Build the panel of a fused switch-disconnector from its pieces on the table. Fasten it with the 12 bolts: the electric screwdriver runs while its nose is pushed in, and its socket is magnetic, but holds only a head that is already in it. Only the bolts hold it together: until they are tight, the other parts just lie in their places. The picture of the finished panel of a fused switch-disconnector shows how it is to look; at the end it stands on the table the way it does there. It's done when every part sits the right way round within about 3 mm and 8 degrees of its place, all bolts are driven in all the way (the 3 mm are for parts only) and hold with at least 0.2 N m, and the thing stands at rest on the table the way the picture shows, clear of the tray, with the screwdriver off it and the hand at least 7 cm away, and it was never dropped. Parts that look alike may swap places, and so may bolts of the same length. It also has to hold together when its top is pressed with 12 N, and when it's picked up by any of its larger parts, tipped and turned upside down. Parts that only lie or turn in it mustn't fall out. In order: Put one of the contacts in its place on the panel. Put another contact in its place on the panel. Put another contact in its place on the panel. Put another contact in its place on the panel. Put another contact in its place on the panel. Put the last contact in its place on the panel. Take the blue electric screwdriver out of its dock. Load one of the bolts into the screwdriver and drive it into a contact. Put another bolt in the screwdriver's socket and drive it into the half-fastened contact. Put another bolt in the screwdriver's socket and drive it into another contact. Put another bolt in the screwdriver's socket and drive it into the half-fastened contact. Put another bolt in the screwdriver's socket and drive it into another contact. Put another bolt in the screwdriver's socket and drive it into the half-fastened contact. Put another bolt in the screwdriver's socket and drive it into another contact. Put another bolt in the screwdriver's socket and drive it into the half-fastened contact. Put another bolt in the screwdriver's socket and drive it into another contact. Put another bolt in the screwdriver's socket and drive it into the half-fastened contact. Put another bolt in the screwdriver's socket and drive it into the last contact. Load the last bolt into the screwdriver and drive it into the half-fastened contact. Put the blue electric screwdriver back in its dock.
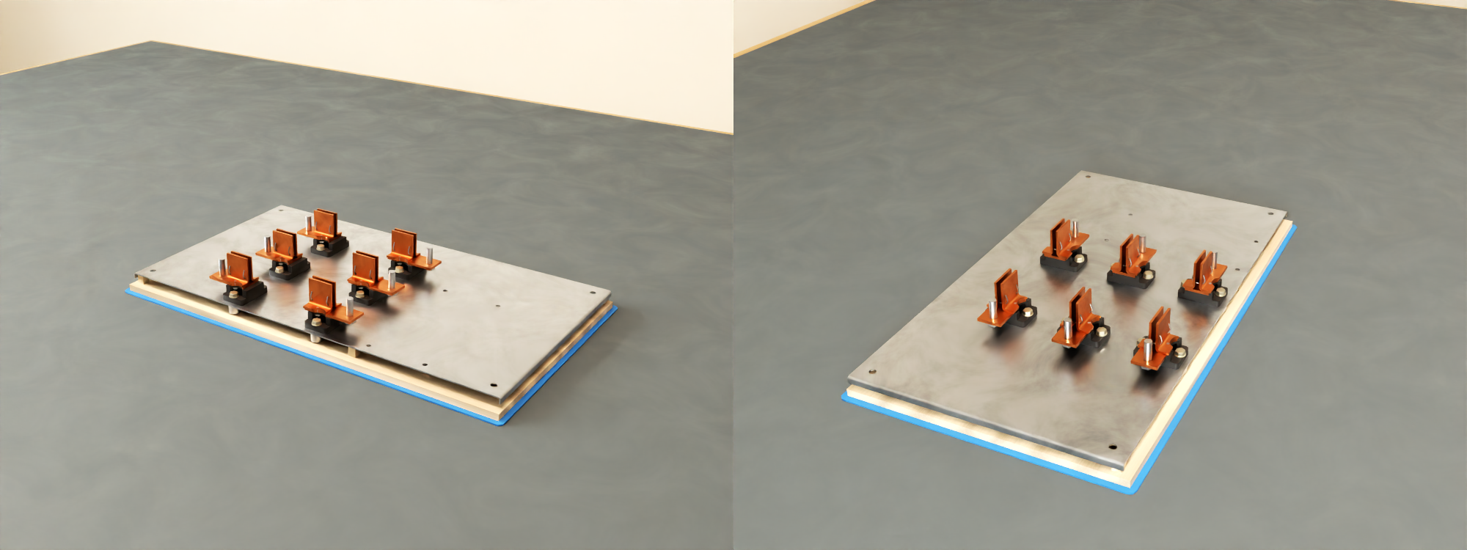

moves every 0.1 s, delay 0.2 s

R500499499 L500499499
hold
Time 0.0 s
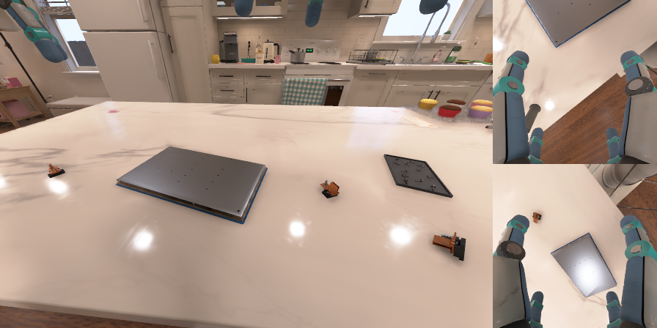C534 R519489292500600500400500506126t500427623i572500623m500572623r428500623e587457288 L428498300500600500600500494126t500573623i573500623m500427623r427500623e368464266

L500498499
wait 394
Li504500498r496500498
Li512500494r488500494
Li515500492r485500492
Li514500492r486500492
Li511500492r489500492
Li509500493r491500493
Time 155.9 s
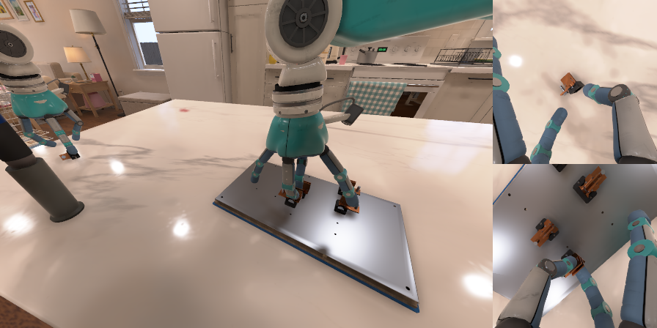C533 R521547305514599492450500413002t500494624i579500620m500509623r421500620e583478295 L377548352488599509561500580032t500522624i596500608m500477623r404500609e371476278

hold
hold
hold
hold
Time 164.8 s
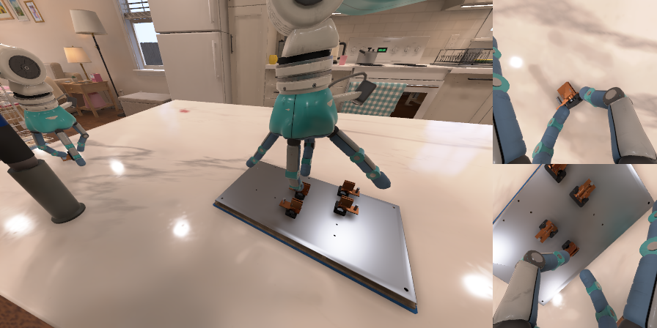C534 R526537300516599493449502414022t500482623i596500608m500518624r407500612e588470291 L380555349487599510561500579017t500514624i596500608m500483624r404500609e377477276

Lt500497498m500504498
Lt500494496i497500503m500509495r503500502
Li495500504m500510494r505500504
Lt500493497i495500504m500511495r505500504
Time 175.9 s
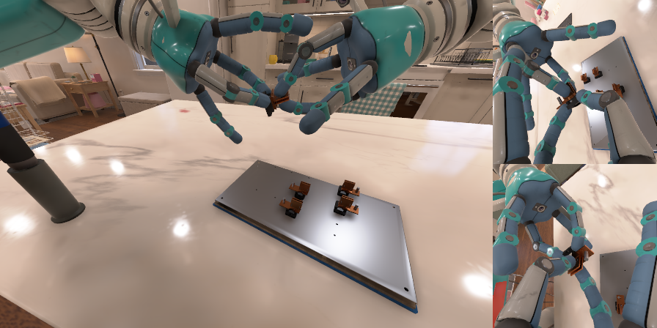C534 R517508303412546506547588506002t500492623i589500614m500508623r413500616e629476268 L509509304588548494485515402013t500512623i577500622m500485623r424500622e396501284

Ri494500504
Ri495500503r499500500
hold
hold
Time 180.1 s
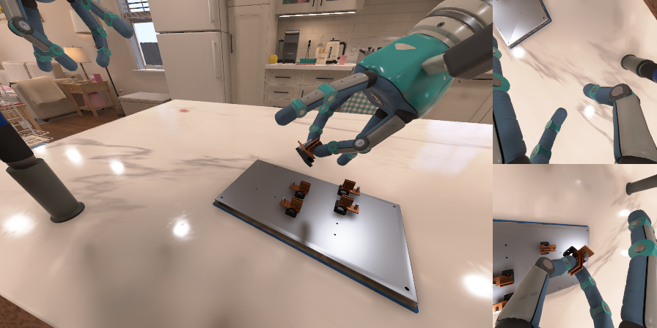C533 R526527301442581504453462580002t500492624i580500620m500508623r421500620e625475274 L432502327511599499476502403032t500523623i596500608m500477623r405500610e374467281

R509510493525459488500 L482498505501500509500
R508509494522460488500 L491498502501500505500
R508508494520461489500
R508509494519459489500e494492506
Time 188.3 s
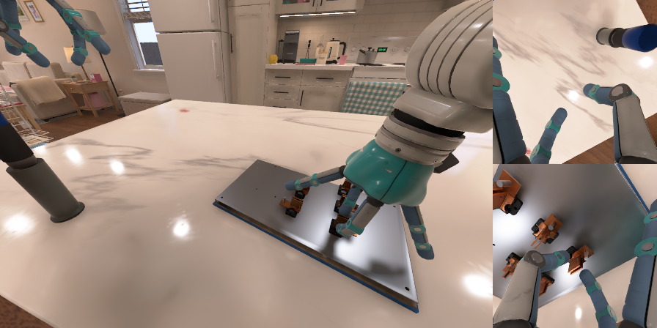C533 R538552294485599505449497414022t500482623i595500610m500518623r407500612e614475283 L425501329500600500476500403032t500523623i596500608m500477623r405500610e374464281

R500495499i502500498r498500498
R500491499i503500498r496500496
R500485499
R500478499500501500500
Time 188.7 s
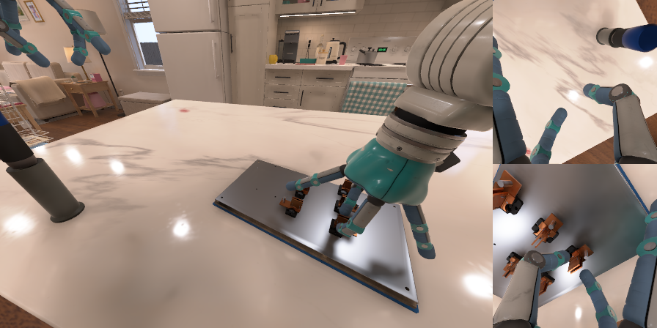C533 R538551294485599505449497414022t500482623i596500609m500518623r409500613e614474283 L425501329500600500476500403032t500523623i596500608m500477623r405500610e374464281

R502474499499504500500
R506475498498511500500
R511480497496521500500
R518488495494534500500
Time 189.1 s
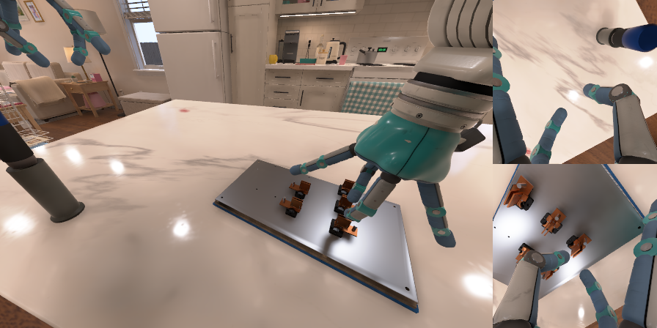C533 R540541294486599505439495421022t500482623i595500610m500518623r408500612e616469282 L425501329500600500476500403032t500523623i596500608m500477623r405500610e374464281

R523494494492543500500
R525498493491547499500e518497484
R525499494491548499500
R525500494492547498500
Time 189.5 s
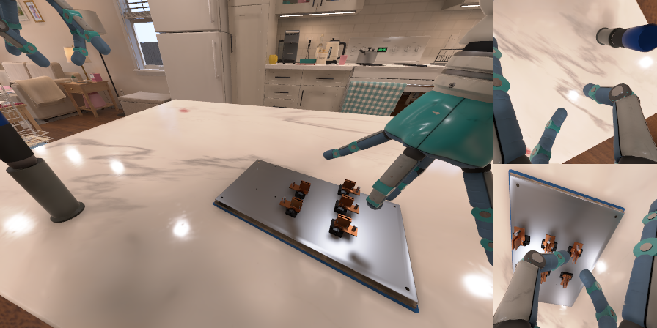C533 R549539292488599502407489465022t500482623i595500610m500518623r408500612e623467276 L425501329500600500476500403032t500523623i596500608m500477623r405500610e374464281

R525500493493547498500
R525498494493548497500
R525498494493548497500e514493483
R525499494493547497500
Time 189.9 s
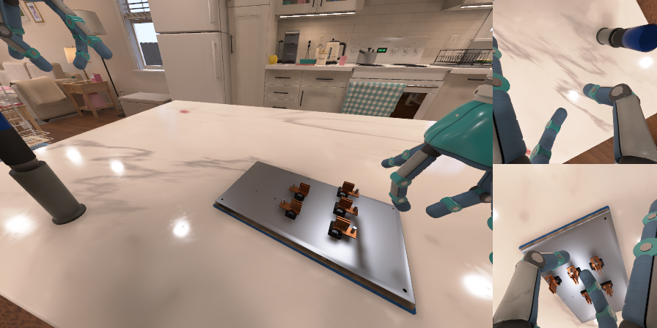C534 R564538285491600498407492535022t500482623i595500610m500518623r408500612e634465263 L430500326500600500476500403032t500523623i596500608m500477623r405500610e378462278

R525499494494547496500
R525498494494548495500
R526499493494549495500
R527499494495550494500
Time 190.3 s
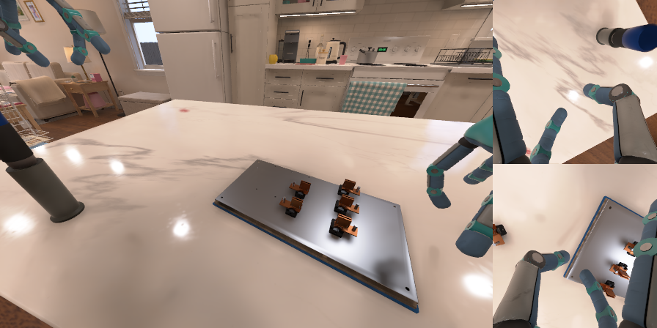C533 R571539286494600494452502588022t500482623i595500610m500518623r408500612e636464260 L425501329500600500476500403032t500523623i596500608m500477623r405500610e374464281

R526499494495549493500
R525499493495548493500e508492483
R525499494496546493500
R525499494497547492500
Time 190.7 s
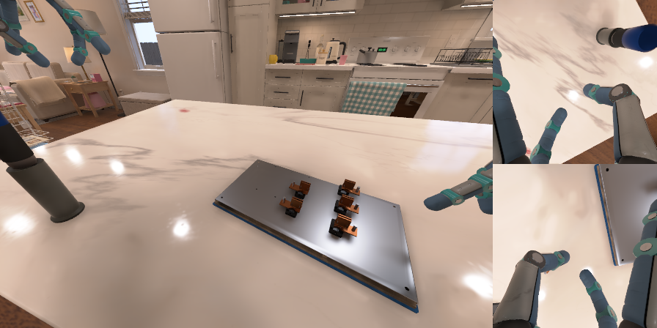C533 R582540284497599489523511597022t500482623i595500610m500518623r408500612e640462252 L425501329500600500476500403032t500523623i596500608m500477623r405500610e374465281

R525499493497548492500
R525498494497547492500
R524499494498543492500
R521503494498539492500
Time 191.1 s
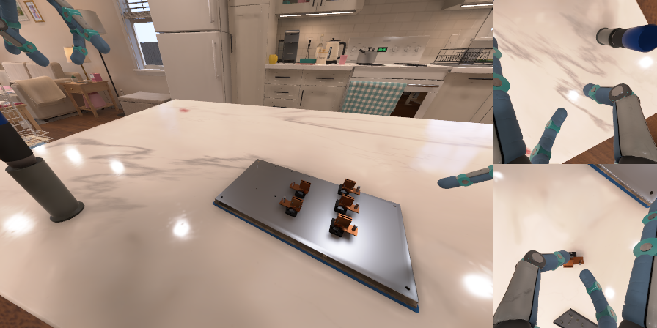C533 R593539281500599486581508558022t500482623i595500610m500518623r408500612e643459245 L425501329500600500476500403032t500523623i596500608m500477623r405500610e374464281

R517508494498532493500
R511512495499520496500
R505513496500510498500e500502501
R501511497
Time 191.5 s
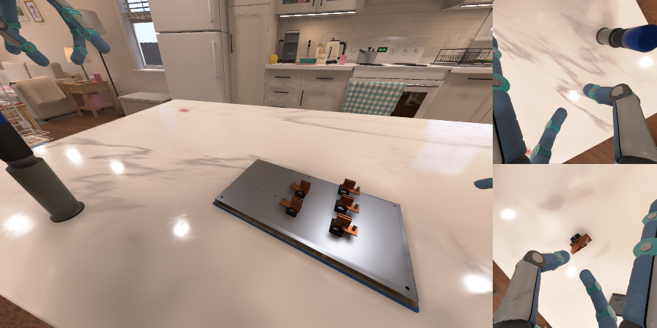C533 R600543279502598483599501515022t500482623i595500610m500518623r408500612e644459241 L425501329500600500476500403032t500523623i596500608m500477623r405500610e374464281

R500507498
hold
hold
hold
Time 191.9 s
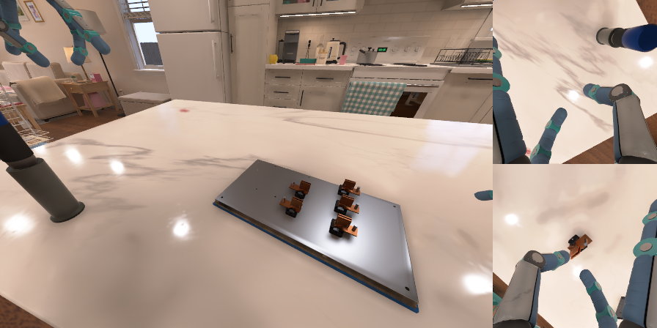C533 R601547278502598483599500512022t500482623i595500610m500518623r408500612e644460242 L425501329500600500476500403032t500523623i596500608m500477623r405500610e374464281

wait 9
R500501499
R500507498
R501513496
R501515496
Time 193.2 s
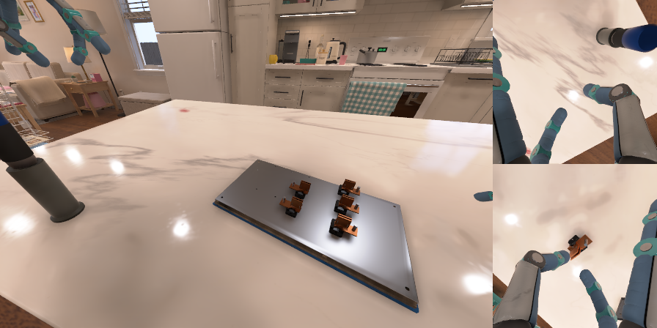C533 R601550278502598483599500512022t500482623i595500610m500518623r408500612e644461242 L425501329500600500476500403032t500523623i596500608m500477623r405500610e374464281

R501513496
R500508497
R500504499
R500501499
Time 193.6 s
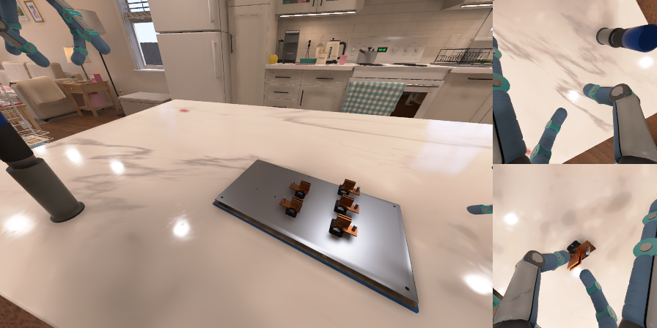C533 R601555277502598483599500512022t500482623i595500610m500518623r408500612e644464243 L425501329500600500476500403032t500523623i596500608m500477623r405500610e374464281

R500500499
hold
hold
Rt500504500m500497500
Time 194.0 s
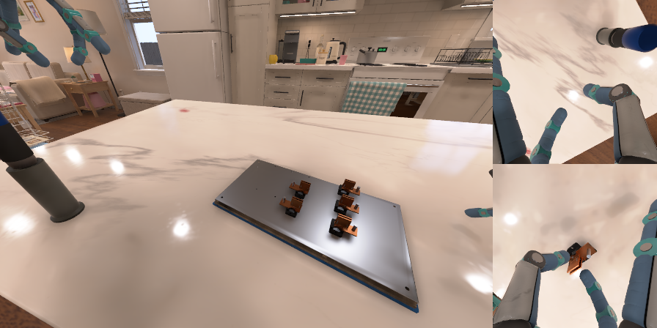C533 R601556277502599483599500512022t500482623i595500610m500518623r408500612e644465243 L425501329500600500476500403032t500523623i596500608m500477623r405500610e374464281

Rt500505500m500495500
Rt500505500
Rt500505500m500495500
Rt500505500m500495500
Rt500505500m500495500
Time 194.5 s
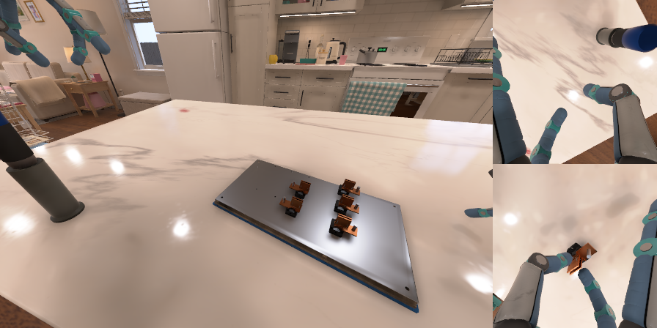C533 R601556277502598483599500512013t500487623i595500610m500514623r408500612e644465243 L425501329500600500476500403032t500523623i596500608m500477623r405500610e374464281

Rt500505500m500495500
Rt500505500m500494500
Rt500503498i501500499m500496498
Rt500506496i499500501m500491494r498500498
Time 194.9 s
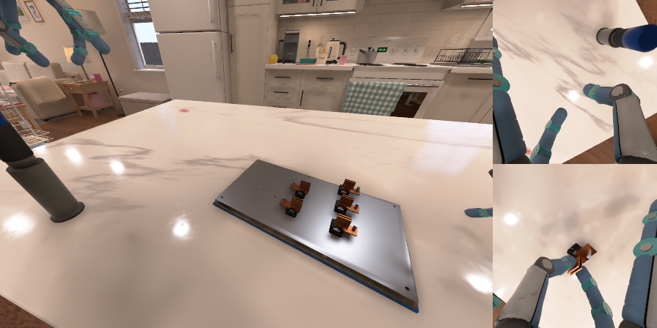C533 R601556277502599483599500512004t500492624i595500610m500510624r408500612e644465243 L425501329500600500476500403032t500523623i596500608m500477623r405500610e374464281

Rt500506495i496500503r501500501
Rt500508496i495500504m500490494r503500502
Ri495500504m500490495r503500502
Rt500507497i495500504
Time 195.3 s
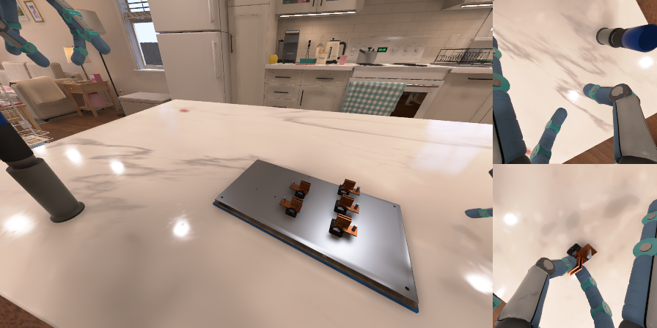C533 R601556277502599483599500512002t500493623i592500612m500509623r409500613e644464243 L425501329500600500476500403032t500523623i596500608m500477623r405500610e374464281

Ri495500504r505500503
Ri498500502r505500503
Rr505500503
Rr505500503
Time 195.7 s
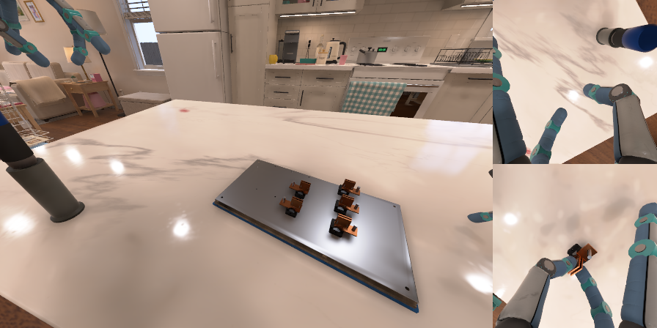C533 R601556277502598483599500512002t500493623i587500616m500509623r414500616e644465243 L425501329500600500476500403032t500523623i596500608m500477623r405500610e374464281

Rr505500502
Rr504500502
hold
hold
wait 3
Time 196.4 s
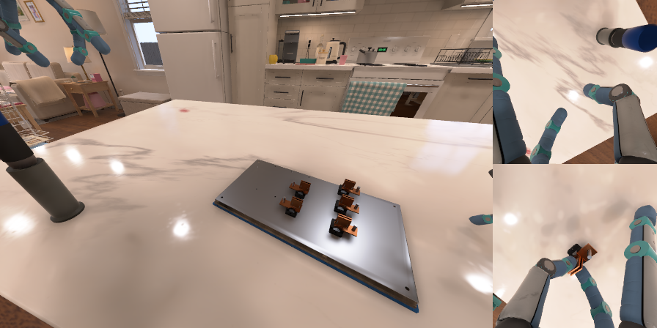C533 R601556277502599483599500512002t500493623i585500617m500509623r421500620e644465243 L425501329500600500476500403032t500523623i596500608m500477623r405500610e374464281

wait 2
R500495499
R500491499
R499483500
R497475501
R491471506500498500500
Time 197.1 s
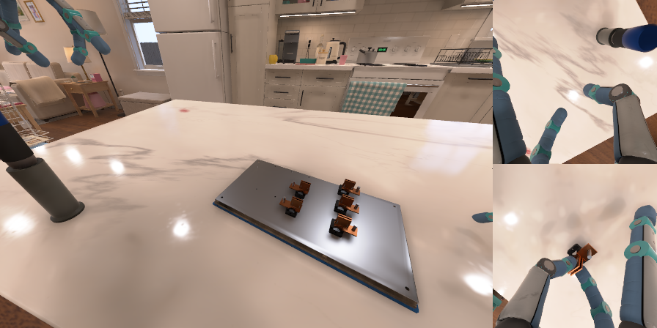C533 R601551277502599483599500512002t500493623i585500617m500509623r421500620e644463242 L425501329500600500476500403032t500523623i596500608m500477623r405500610e374464281

R484472512500496500500
R475476518500493500500
R469480523500490500500
R464485526501486500500e482503541
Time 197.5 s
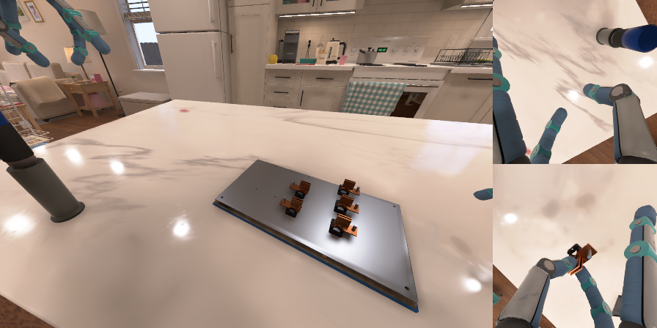C533 R594541282503599483598500518002t500493624i585500617m500509623r421500620e643460246 L425501329500600500476500403032t500523623i596500608m500477623r405500610e374464281

R461490528501483500500
R460494529501480501500
R460497529501478501500
R459497530501477500500
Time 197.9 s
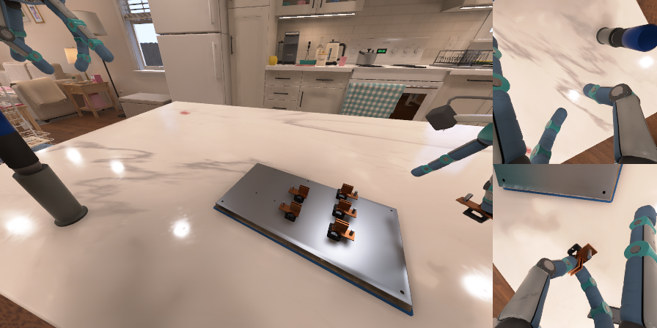C534 R573539296507599486590500544002t500493623i585500617m500509623r421500620e630465265 L423504333500600500475500403032t500523623i596500608m500477623r405500610e371465285

R458498529501477500500e462505539
R458498529501477500500
R460498528501478500500
R460500528500481500500
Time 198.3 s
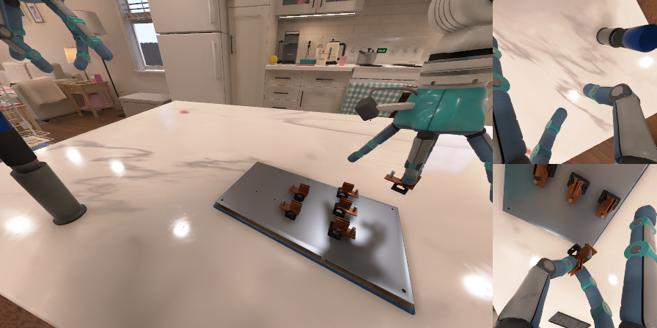C534 R564536302511599489572500569002t500493623i585500617m500509623r421500620e621465276 L429501326500600500476500403032t500523623i596500608m500477623r405500610e378463278

R460502527500485500500
R462504526501490500500
R465507524
R473512519500499500500
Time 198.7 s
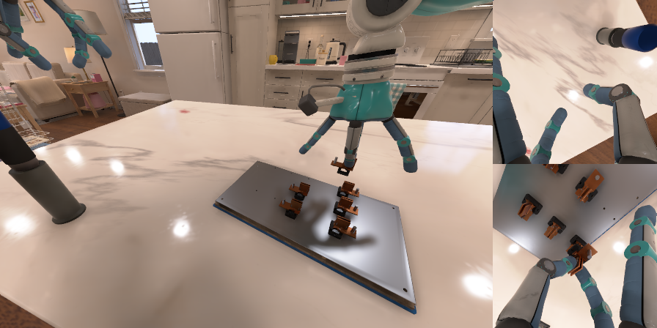C534 R546538315514599492554500584002t500493623i585500617m500509623r421500620e603468286 L429500326500600500476500403032t500523623i596500608m500477623r405500610e378462278

R482515512
R492515506
R498510502501500500500
R500505500
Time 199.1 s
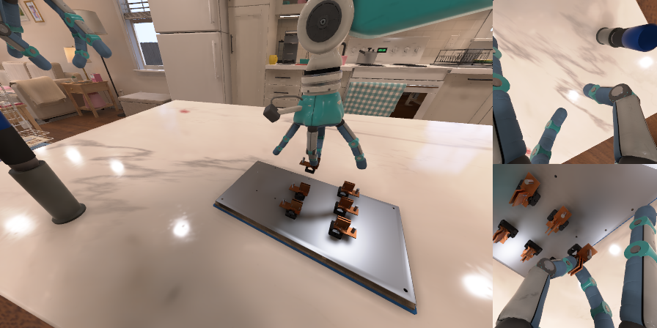C534 R539543320514599491553500585002t500493623i585500617m500509623r421500620e592473289 L430500326500600500476500403032t500523623i596500608m500477623r405500610e378462278

hold
hold
hold
hold
hold
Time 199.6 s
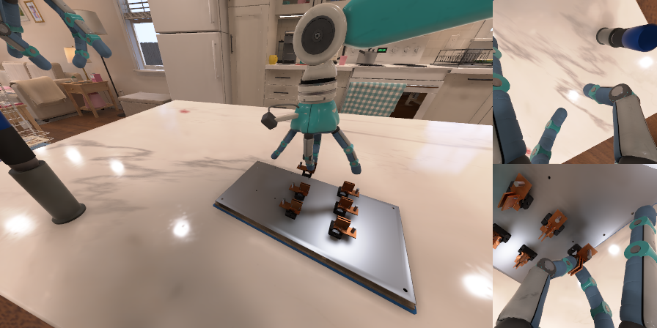C534 R539545320514599492553499585002t500493623i585500617m500509623r421500620e592474290 L430500326500600500476500403032t500523623i596500608m500477623r405500610e378462278

hold
hold
hold
hold
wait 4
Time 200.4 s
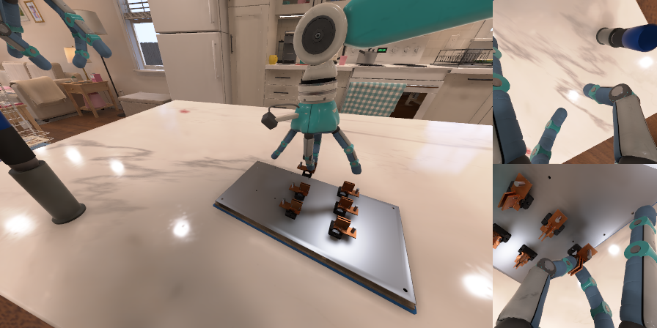C534 R539545320514599492553500585002t500493623i585500617m500509623r421500620e592474290 L430500326500600500476500403032t500523623i596500608m500477623r405500610e378462278

hold
hold
hold
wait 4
R501500499
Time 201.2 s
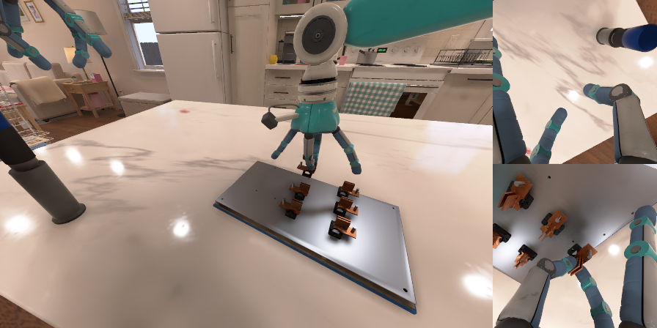C534 R539545320514599492553499585002t500493623i585500617m500509623r421500620e592474290 L430500326500600500476500403032t500523623i596500608m500477623r405500610e378462278

R501504499
R501508498500499501500
R501510498
R502507499
R501504500
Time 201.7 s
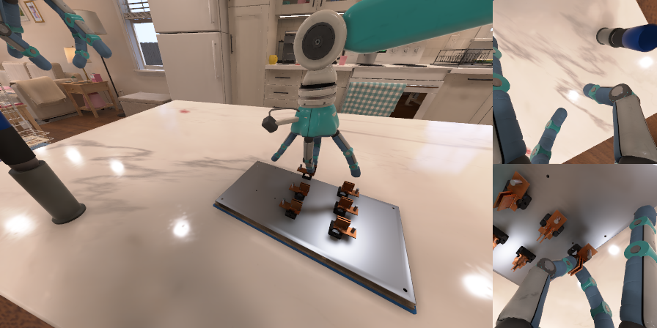C534 R539549320513599492553500585002t500493623i585500617m500509623r421500620e592476289 L430500326500600500476500403032t500523623i596500608m500477623r405500610e378462278

R500502499
hold
R500499499
R500499499
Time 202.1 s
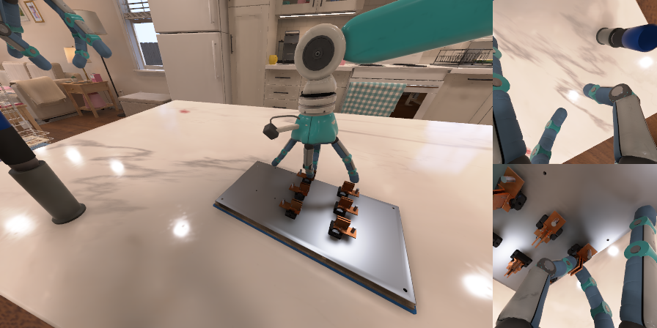C534 R540550320513599492553500585002t500493623i585500617m500509623r421500620e592477289 L430500326500600500476500403032t500523623i596500608m500477623r405500610e378462278

hold
R500499499
hold
hold
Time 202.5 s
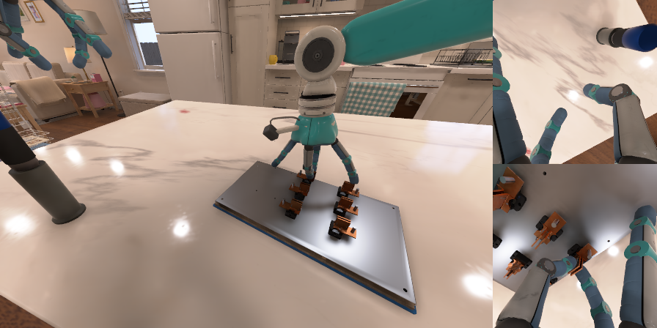C534 R540551320513599492553500585002t500493623i585500617m500509623r421500620e592477289 L430500326500600500476500403032t500523623i596500608m500477623r405500610e378462278

hold
hold
hold
hold
hold
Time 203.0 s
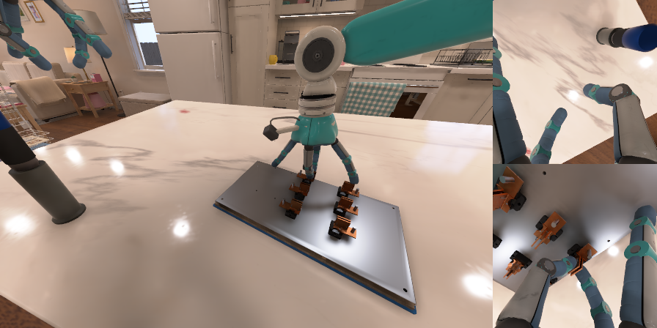C534 R540551320513599492553500585002t500493623i585500617m500509623r421500620e592477289 L430500326500600500476500403032t500523623i596500608m500477623r405500610e378462278

hold
hold
hold
hold
hold
hold
hold
Rm500490495
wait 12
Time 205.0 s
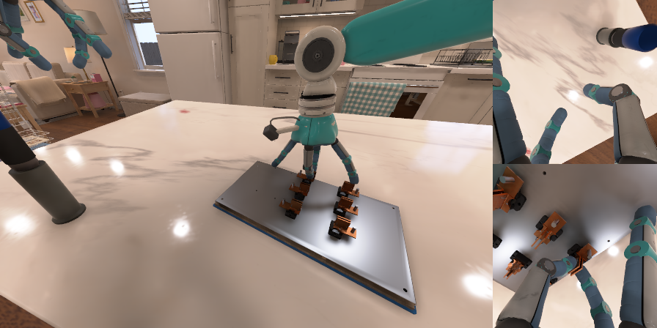C534 R540551320513599492553500585002t500493623i585500617m500509623r421500620e592477289 L430500326500600500476500403032t500523623i596500608m500477623r405500610e378462278

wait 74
Rt500506497i501500499m500491496
Rt500503499i501500500m500496498
Rt500499500m500501500
Rt500498500i501500499m500502500
Rt500497500m500503500
Rt500496500m500504500
